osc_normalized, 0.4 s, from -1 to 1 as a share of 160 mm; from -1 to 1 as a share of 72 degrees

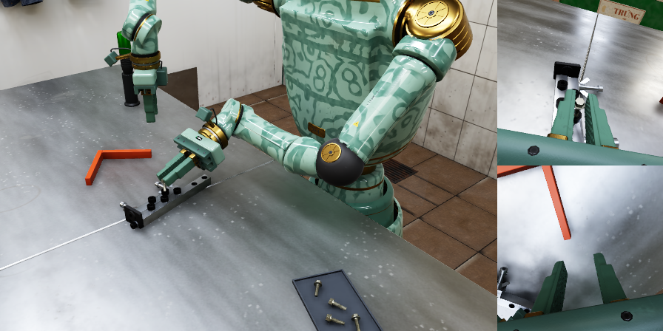R 477 -247 111, -1 0 -100, -59 -81 1, 34. L 557 -41 62, 93 9 -35, 9 -100 -1, 13. Base. Camera 951 760 613, -52 -68 -51, -79 61 0

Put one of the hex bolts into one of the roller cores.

[0.000, 0.000, 0.000, 0.000, 0.000, 0.000, 0.39, 0.004, 0.001, -0.044, 0.000, 0.000, 0.000, 0.86, 0.000, 0.000, 0.000]
